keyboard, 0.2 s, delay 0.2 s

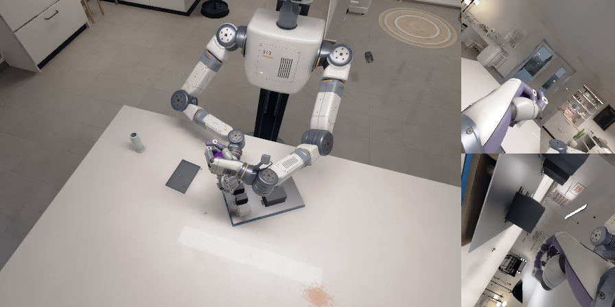R -29 909 450, -73 16 -66, 67 1 -74, 0, tips 18 40 106, 20 53 108, 6 45 63, -10 43 57, -22 42 51. L -56 690 512, -47 -4 88, 86 20 47, 0, tips 37 -66 101, 20 -36 71, 5 -34 71, -9 -29 69, -21 -28 68. Base. Camera 1784, 2 83 56, 100 -2 0

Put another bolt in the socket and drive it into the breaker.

R> r1 s1 L> thumb 0 0 1 little 0 0 -1
